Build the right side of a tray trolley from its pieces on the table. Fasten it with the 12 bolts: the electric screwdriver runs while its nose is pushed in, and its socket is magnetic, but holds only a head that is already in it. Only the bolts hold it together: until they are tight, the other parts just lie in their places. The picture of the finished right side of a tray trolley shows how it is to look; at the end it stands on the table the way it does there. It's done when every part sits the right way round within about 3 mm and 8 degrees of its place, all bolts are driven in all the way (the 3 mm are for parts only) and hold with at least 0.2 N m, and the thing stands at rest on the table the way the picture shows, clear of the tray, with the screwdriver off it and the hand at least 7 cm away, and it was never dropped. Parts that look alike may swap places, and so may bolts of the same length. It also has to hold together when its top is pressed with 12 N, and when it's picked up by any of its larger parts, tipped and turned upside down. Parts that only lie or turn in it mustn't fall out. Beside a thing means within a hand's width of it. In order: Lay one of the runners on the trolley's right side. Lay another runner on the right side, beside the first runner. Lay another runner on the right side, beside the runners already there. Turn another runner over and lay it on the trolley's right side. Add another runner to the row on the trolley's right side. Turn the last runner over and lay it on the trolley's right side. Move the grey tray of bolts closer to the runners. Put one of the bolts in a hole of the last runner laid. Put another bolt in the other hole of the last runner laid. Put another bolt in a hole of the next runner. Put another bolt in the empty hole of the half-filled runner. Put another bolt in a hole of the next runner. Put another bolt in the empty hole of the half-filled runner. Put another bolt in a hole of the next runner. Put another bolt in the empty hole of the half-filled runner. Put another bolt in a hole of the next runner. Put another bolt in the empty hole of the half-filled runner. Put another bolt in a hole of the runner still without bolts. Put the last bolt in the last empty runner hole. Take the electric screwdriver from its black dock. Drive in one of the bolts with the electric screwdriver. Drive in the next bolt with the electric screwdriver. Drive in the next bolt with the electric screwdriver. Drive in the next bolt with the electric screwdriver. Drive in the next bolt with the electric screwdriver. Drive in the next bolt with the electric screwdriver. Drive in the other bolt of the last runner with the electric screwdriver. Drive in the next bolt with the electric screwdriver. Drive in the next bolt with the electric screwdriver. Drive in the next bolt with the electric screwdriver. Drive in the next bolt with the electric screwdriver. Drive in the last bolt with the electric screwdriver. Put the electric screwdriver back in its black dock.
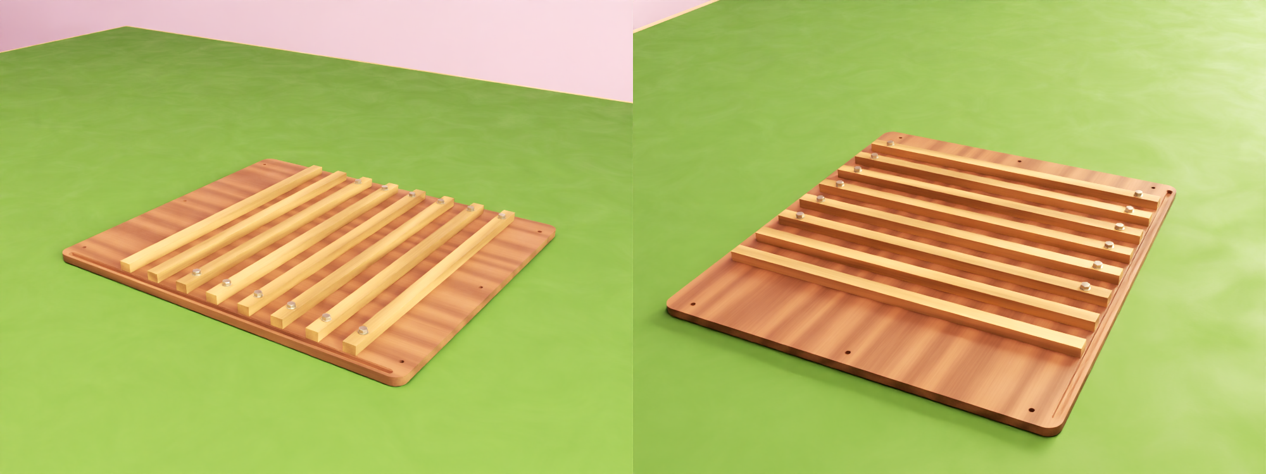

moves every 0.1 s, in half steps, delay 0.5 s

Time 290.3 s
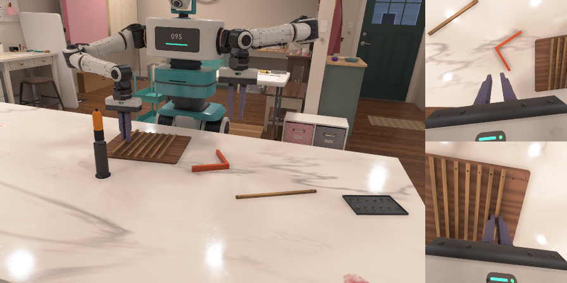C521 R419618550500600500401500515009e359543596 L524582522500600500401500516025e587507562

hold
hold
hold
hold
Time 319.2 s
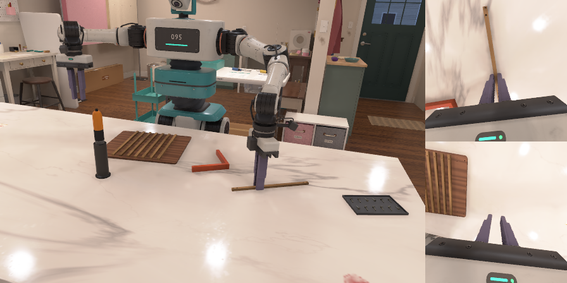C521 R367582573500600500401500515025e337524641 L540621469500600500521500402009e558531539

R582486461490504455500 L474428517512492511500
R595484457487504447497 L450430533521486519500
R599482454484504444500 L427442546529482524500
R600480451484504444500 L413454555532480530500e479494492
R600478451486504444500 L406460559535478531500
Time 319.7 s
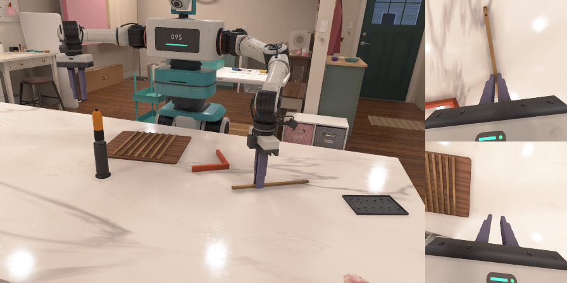C521 R372581571510600498402510516025e337525641 L540616470500600500522500402009e560528540

R600478451487504445500 L404462560536478533500
R596478453487506445500 L406462561536478533500
R592470452486506444500 L406458559536476533500
R590468454486506444500 L406456559535476531500
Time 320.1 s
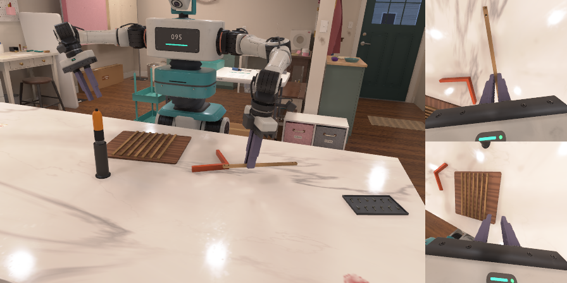C521 R390578563542590489411543516027e337527640 L530603476487598513530516406009e559525539

R590468454484506444500 L404456556535476531500
R587468456484504444500 L405454551534476533500
R579472458487504447500 L409454550534476533500e525520513
R569478461490506455500 L411452549536478533500
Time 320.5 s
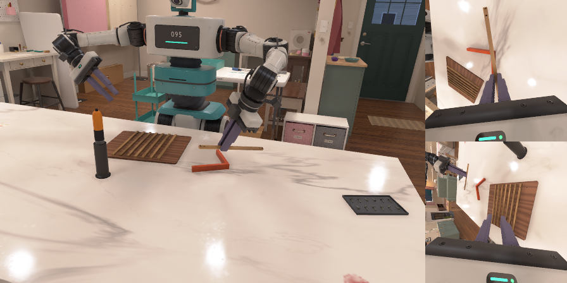C521 R412573552574564480437576513026e338532637 L509595489461586533537547420009e557526538

R552482471492504467500e529560474 L411450549536476533500
R527490485495502483500 L411452549534476533500e529530518
L413452549534476533500
L413450549534476533500
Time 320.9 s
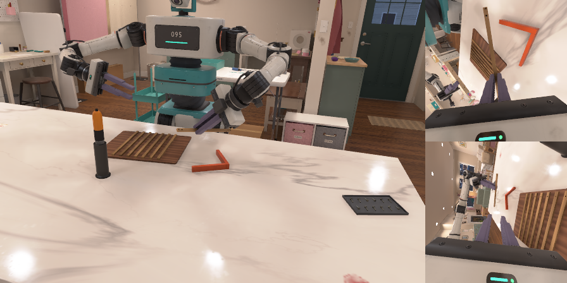C521 R431566542593526473475597505026e342545631 L488585501436564543535574442009e561530540

L416454546532476530500
L430464537529480524500
L447474525521486519500
L473488513509492510500
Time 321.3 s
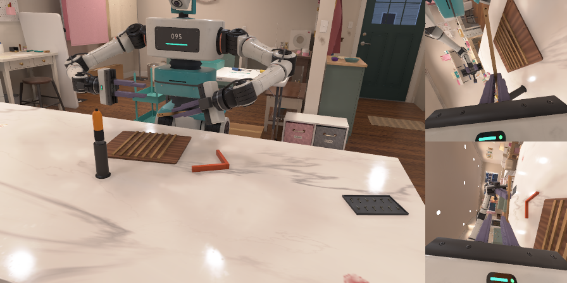C521 R443563536595500470500600500026e348558625 L466573514415530543520594473009e568537545

hold
hold
hold
hold
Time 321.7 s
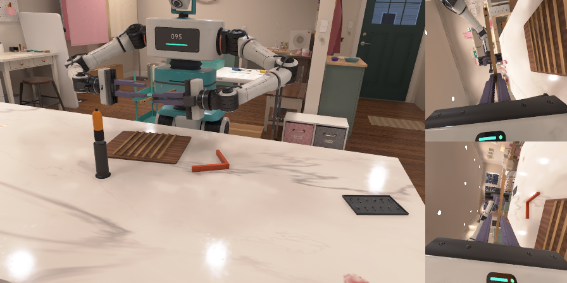C521 R442562536595500469500600500026e348558625 L449564523406503533503600497009e569544548

hold
hold
hold
hold
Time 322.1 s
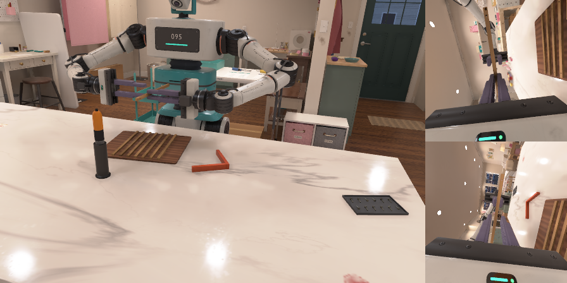C521 R442563536595500469500600500026e348558625 L447563524405500531500600500009e569545548

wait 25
R511500496
R534500493499498498500
R541500491499496498500
R529500493
R517500495
R511500496
R508500498
